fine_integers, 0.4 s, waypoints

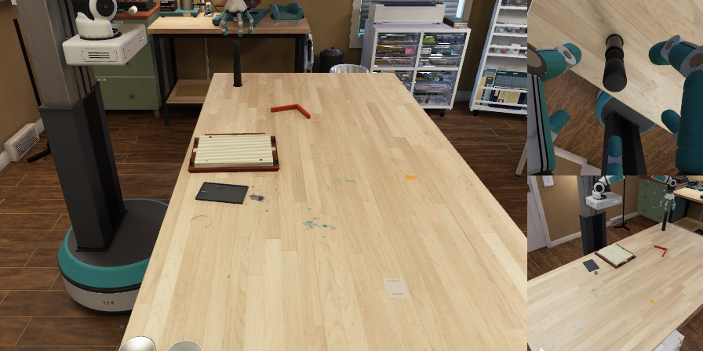R 499 564 1033, 0 0 -100, -26 -96 0, 108, tips 0 -62 147, 59 -19 147, 36 50 147, -37 50 147, -59 -19 147. Base. Camera 685 -1567 1505, -2 86 -52, 100 3 0
49877,56433,103304,31095,-4168,-22,10806,0,-6209,14654,5924,-1939,14653,3637,5031,14673,-3656,4999,14702,-5922,-1909,14656,0,0,0

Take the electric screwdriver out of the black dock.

49937,56464,101995,31095,-4167,-24,4900,0,-3588,14334,2615,-869,14036,1640,2209,14056,-1649,2294,14083,-2613,-839,14038,-1,-2,-3
